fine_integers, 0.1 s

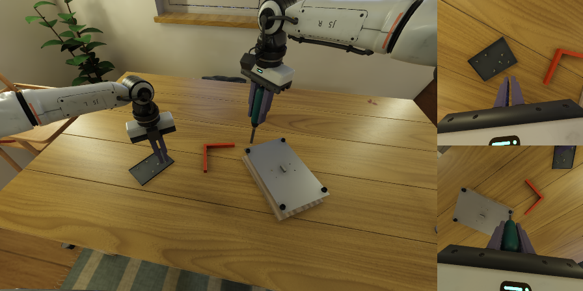R 582 -100 989, 0 0 -100, 77 64 0, 31. L 516 210 842, -8 -3 -100, 44 -90 0, 7. Base. Camera 148 3 1351, 65 2 -76, 4 -100 0
58151,-9951,98946,13275,28445,-4,3077,51602,20951,84233,30420,7083,-1347,710,0,0,0

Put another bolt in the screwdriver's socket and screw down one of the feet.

58145,-9950,99061,13275,28439,-3,48,51975,21678,84032,29663,9556,-1320,855,2,-2,0
